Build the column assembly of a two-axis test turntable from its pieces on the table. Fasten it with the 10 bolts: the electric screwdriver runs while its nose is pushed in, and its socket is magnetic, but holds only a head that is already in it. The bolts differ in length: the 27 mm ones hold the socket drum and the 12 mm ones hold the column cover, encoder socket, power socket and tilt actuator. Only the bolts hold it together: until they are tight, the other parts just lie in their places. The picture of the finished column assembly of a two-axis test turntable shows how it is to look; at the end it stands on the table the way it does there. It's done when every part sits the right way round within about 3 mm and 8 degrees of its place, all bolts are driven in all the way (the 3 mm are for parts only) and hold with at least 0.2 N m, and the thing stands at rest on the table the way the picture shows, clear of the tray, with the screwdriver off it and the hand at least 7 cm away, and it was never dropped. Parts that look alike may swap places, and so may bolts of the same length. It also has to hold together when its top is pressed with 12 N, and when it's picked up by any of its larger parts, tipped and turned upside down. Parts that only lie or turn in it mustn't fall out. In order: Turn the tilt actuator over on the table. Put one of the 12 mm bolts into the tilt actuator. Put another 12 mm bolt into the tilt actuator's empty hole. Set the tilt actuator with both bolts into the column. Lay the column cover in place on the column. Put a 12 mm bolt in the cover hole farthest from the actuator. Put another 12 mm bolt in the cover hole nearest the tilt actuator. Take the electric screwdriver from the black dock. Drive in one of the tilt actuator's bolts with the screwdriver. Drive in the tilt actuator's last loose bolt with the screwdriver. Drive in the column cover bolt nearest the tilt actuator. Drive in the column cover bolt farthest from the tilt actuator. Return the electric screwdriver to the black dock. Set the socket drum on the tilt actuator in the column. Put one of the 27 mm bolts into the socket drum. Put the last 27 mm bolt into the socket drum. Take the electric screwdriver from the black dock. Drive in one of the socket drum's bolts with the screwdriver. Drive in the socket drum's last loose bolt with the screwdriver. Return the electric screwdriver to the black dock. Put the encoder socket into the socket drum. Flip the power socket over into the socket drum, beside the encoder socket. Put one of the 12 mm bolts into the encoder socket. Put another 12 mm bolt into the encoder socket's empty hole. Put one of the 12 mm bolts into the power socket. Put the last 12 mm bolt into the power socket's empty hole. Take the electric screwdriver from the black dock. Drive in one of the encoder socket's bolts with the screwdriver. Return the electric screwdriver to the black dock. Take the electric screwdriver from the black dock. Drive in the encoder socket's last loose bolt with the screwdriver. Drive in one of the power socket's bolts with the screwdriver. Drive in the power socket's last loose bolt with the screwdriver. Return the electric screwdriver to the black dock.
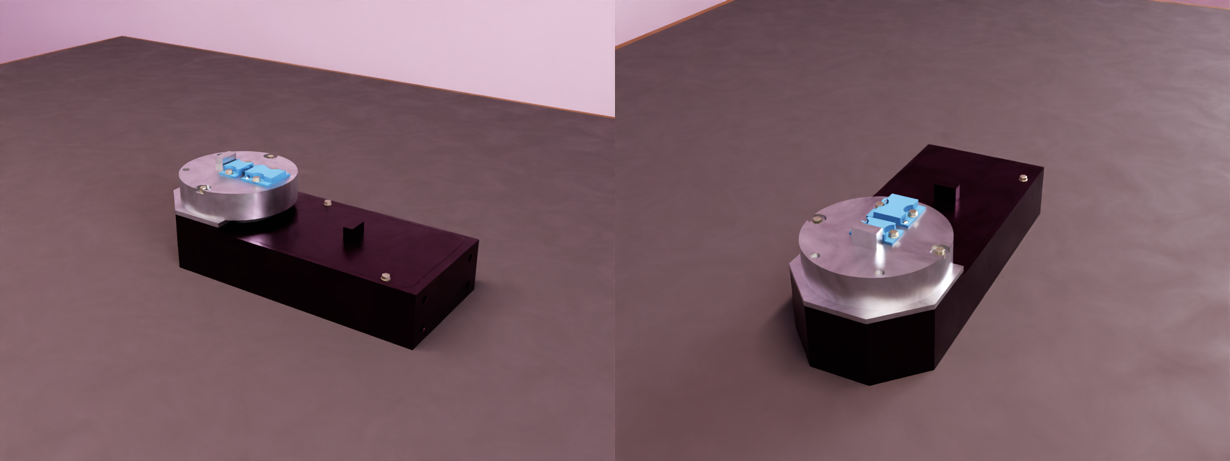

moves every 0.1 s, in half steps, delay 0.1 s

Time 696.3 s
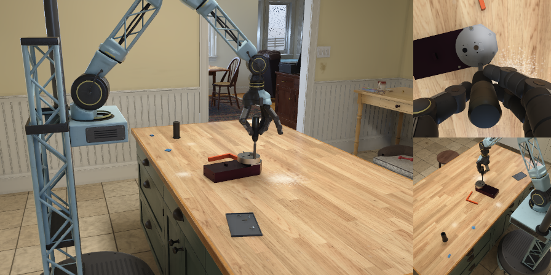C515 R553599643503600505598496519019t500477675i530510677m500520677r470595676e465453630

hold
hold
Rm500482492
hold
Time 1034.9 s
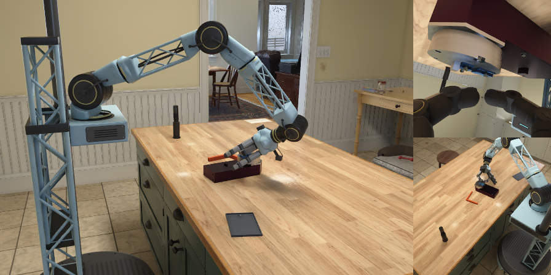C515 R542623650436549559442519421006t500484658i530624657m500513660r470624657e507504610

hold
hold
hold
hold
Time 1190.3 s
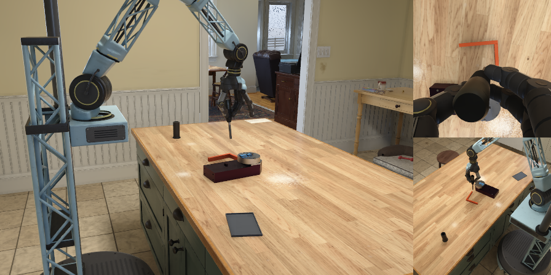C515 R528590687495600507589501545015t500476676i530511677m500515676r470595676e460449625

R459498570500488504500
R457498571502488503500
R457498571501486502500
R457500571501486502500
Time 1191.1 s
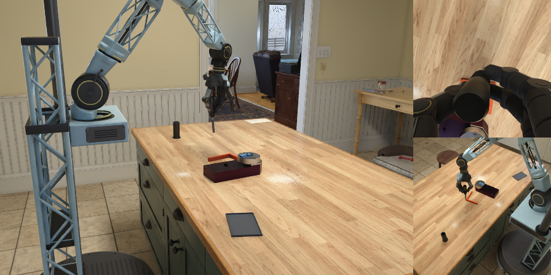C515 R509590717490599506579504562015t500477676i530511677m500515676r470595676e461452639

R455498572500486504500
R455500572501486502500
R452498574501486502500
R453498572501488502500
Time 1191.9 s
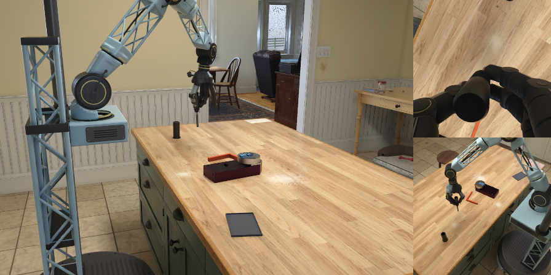C515 R490590747486599503565507576015t500477676i530511677m500515676r470595676e462458656

R455496572501488502500
R455498572501486502500
R455500572499486503500
R455498572499488503500e501532551
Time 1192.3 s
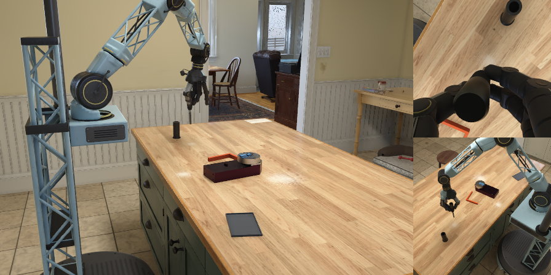C515 R480590762485599501557508582015t500477676i530511677m500515676r470595676e462463666

R455494572501488502500
R457496571501486502500
R457498571500486500500
R458500573498486501500
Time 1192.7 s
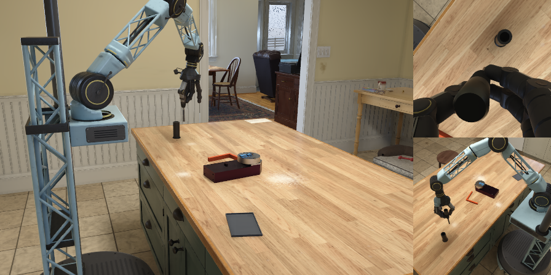C515 R471590778483599499549509587015t500477676i530511677m500515676r470595676e462469677

R459500567499488503500
R466498559501490502500
R472498546501492502500
R479498531501494502500e499522524
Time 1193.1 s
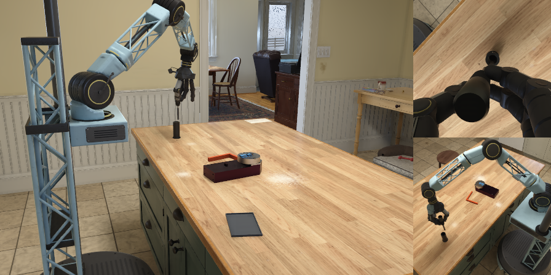C515 R463590792482598496541511591015t500477676i530511677m500515676r470595676e459477689

R488498519
R497498507502498499500
hold
R499498498
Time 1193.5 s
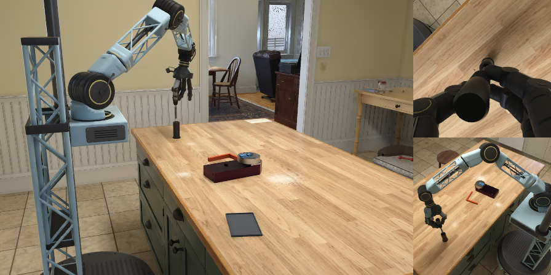C515 R460590797482598496538511592015t500477676i530511677m500515676r470595676e459480693

hold
hold
hold
hold
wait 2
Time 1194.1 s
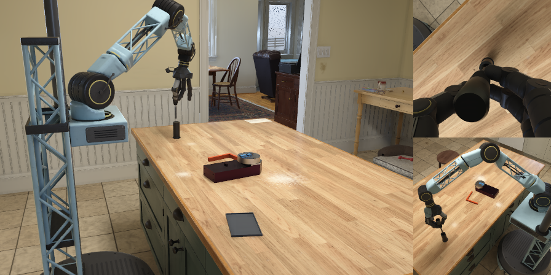C515 R460590797482598496538510592015t500477676i530511677m500514676r470595676e459479692

hold
hold
R500498500498500501500
hold
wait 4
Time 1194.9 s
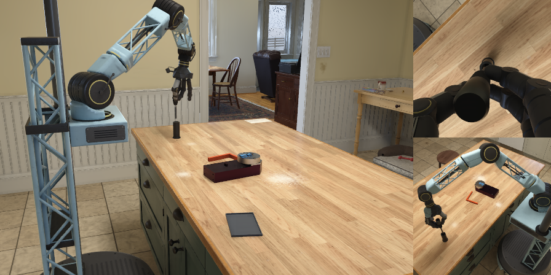C515 R460590797482598495538511592015t500477676i530511677m500514676r470595676e459480693

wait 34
R500502500
R502508499
R502518499
R500530500503502501500
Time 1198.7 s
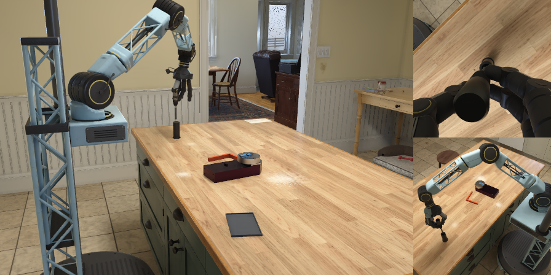C515 R460592797482598495538511592015t500477676i530511677m500514676r470595676e459480693

R500542500
R500550500
R500556500
R499560498
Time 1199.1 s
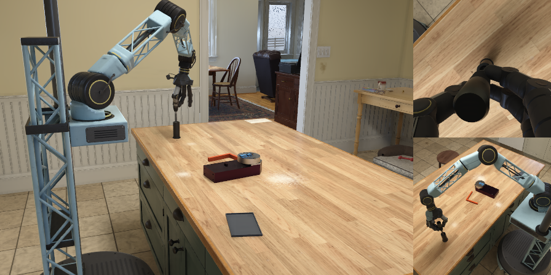C515 R460601797482598496538511592015t500477676i530511677m500514676r470595676e460483695

R502556496
R502548496e512524509
R502536499
R500526500
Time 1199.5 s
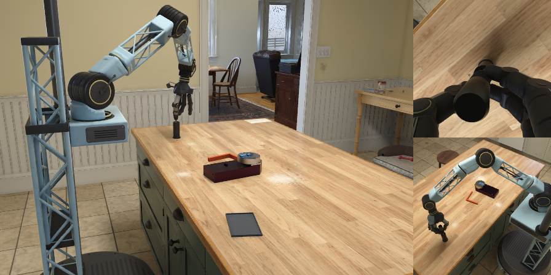C515 R460613796482598496538511592015t500477676i530511677m500514676r470595676e462489698

R500516500
hold
hold
hold
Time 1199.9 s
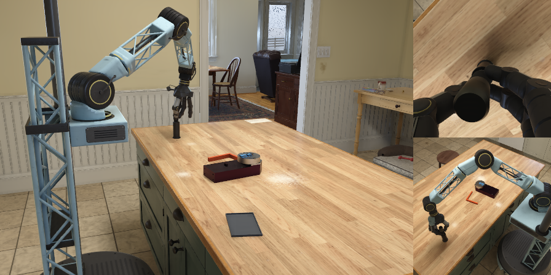C515 R460616797482598496538510592015t500477676i530511677m500514676r470595676e463491699

R500498500
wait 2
R499500498
R499504498
R500504500
R500498500
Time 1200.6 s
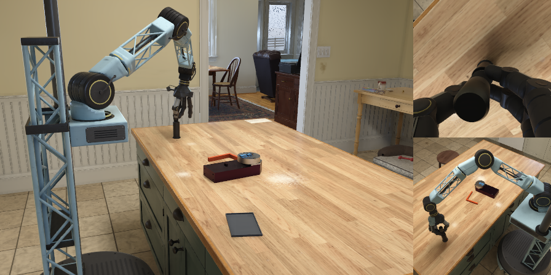C515 R460617797482598497538510592015t500477676i530511677m500514676r470595676e463491699

hold
hold
hold
hold
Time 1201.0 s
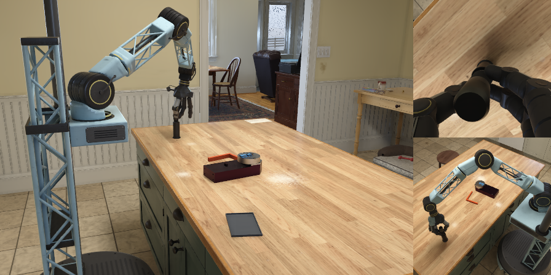C515 R460617797482598497538510592015t500477676i530511677m500514676r470595676e463491699

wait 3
Rt500509497i500494498m500492497
Rt500501500i500499500m500499500
Rt500499500i500501500m500501500
hold
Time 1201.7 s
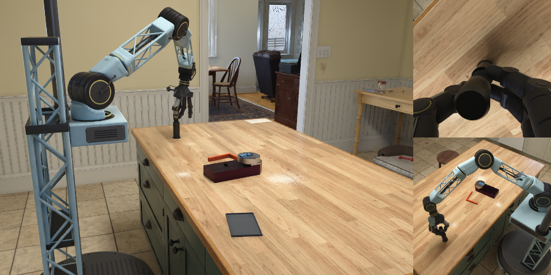C515 R460617797482598497538510592016t500475676i530513677m500515676r470595676e463491699

Rt500499499i500501499m500501499
hold
Rt500496499i500504499m500505500r500502499
Rt500492499i500514500m500512501r500514492
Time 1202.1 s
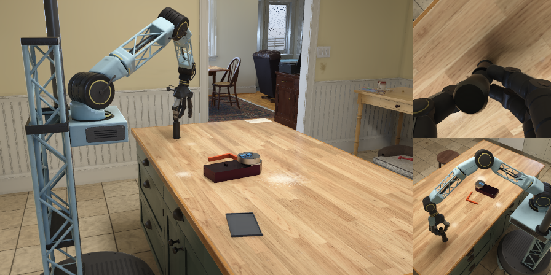C515 R460617797482598497538510592021t500473676i530515677m500517676r470595676e463491699

Rt500487500i500520500m500516502r500520489
Rt500488500i500518501m500514502r500518490
Rt500493500r500513491
Rt500498501i500504501r500511491
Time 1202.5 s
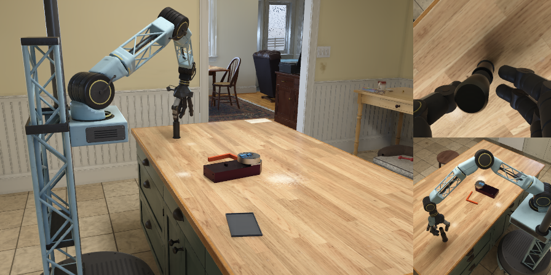C515 R460616797482598497538510592047t500462675i530533677m500532678r470614666e463491699

Rt500501500m500502500r500509493
R499500498501500497500
R499498498501500494500r500503498
R497496499503500493500t500501500
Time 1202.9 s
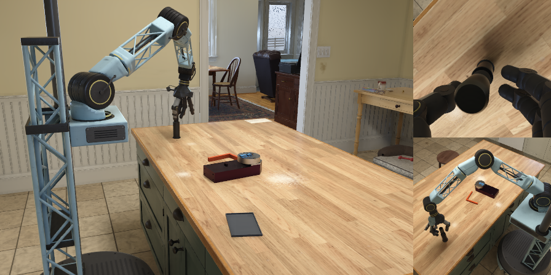C515 R460616796483598497539510592050t500462676i530536678m500535678r470624657e463491699

R499498498505500492500
R498498497505500490500
R496496498507500489500
R494494499507500489500
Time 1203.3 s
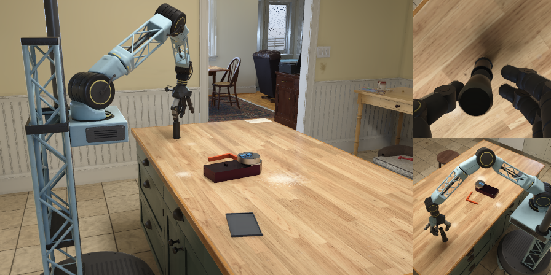C515 R460616796489599500539504592050t500462676i530536678m500535678r470625657e460487698

R495496496505500490500
R498496497504500491500
R498498497502500492500
R497498499501500494500
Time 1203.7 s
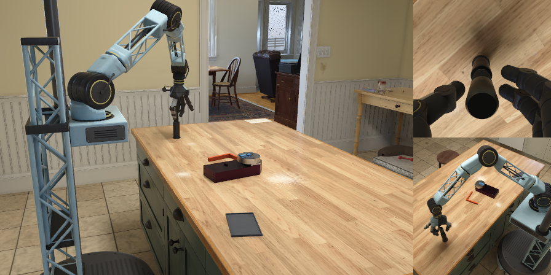C515 R459615796496600504539498592050t500462676i530536678m500535678r470625657e456482697

R497498499502500496500
hold
R502500499
hold
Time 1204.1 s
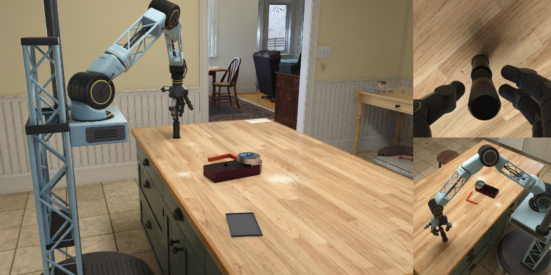C515 R459615796498600505539496592050t500462676i530536678m500535678r470625657e454480697

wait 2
Rt500502500i500497500m500498500
Rt500505500i500495500m500495500
Ri500495500
Rt500505500i500495500m500495500
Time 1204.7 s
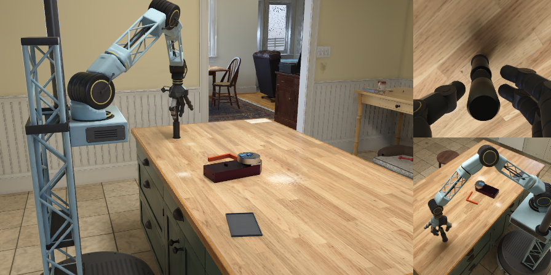C515 R459615796498600505539496592047t500464676i530534678m500534678r470625657e454480697

Rt500505500i500495500m500496500
Rt500504500i500495500m500496500
Rt500504500i500495500m500496500
Rt500504500i500495500m500496500
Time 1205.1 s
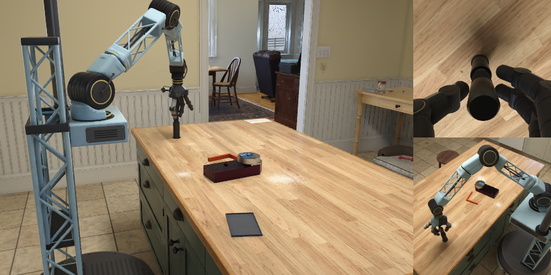C515 R459615796498600505539496592036t500469676i530528678m500528678r470625657e454480697

Rt500504500i500495500m500496500
Rt500504500i500495500m500496500
Rt500504500i500495500m500496500
Rt500504500i500495500m500496500
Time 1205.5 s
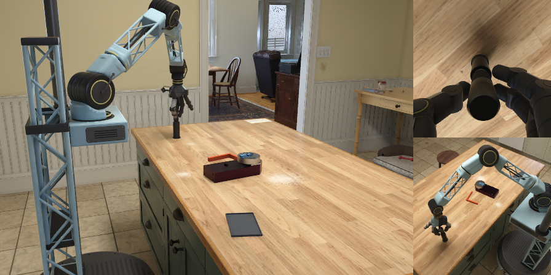C515 R459615796498600505539496592027t500473676i530522678m500524678r470625657e454480697

Rt500504500i500495500m500496500
Rt500501500i500495500m500496500
Rt500499500i500495500m500501500
Rt500501500i500499500m500499500
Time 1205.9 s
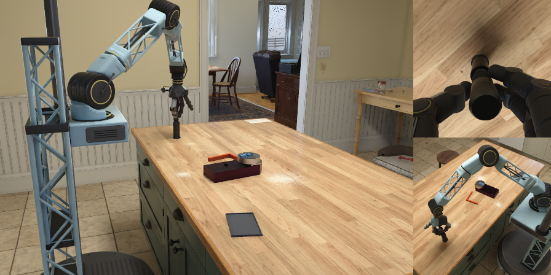C515 R459615796498600505539496592021t500476676i530517678m500521678r470625657e454480697

Rt500508498i500496498m500495498r500499501
Rt500516494i500490495m500488496r500495504
Rt500522491i500484493m500483494r500491507
Rr500492507
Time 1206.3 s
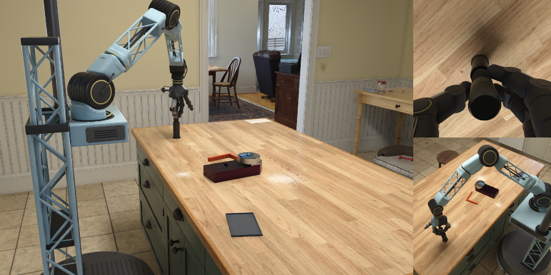C515 R459615796498600505539496592019t500477676i530515678m500520678r470623658e454480697

Rr500492506
Rr500492506
Rr500492505
Rr500492505
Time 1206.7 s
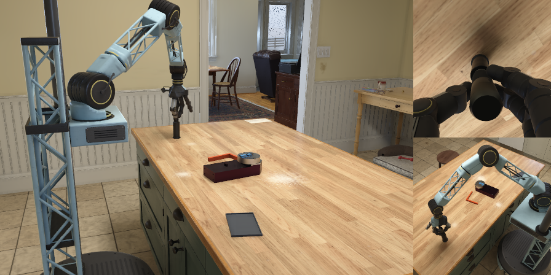C515 R459615796498600505539496592017t500479675i530514677m500519678r470613667e454481697

Rr500492505
Rr500492505
R500496500r500493504
R500490500r500496502
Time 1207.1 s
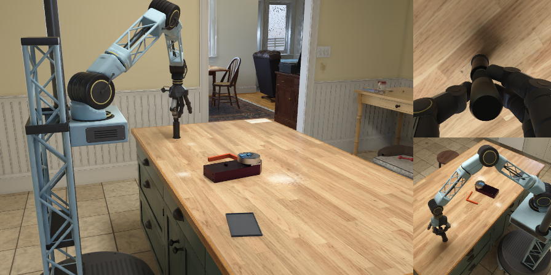C515 R459615796498600505539496592017t500479675i530514677m500519678r470603673e454481697

R500482500
R500468500r500498500
R499454498r500498501
R499440498r500497501
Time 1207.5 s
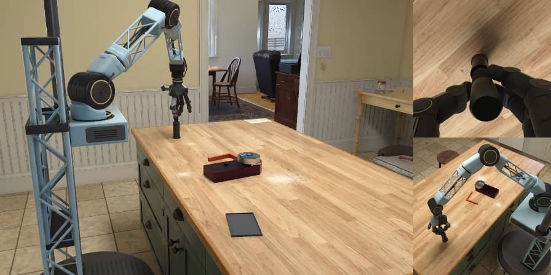C515 R459612796498600505539496592017t500479675i530514677m500519678r470599675e453479696

R498432501r500497501
R497430499
R497430499
R500438496
